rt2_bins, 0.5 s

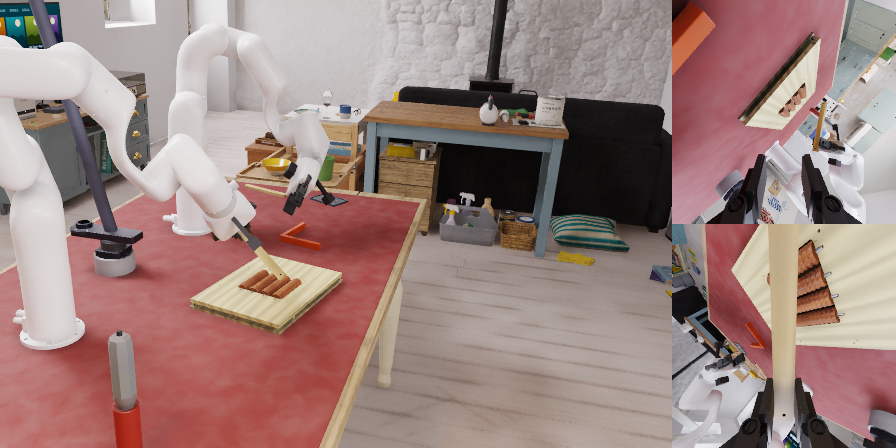R 371 -55 181, 0 74 -67, -61 -53 -58, 19. L 397 272 144, 1 -89 -45, 59 -36 72, 36. Camera 899 -1329 713, -22 91 -35, 97 25 4

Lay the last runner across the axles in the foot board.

0 114 128 105 63 111 158 227 98 208 121 185 93 95 152
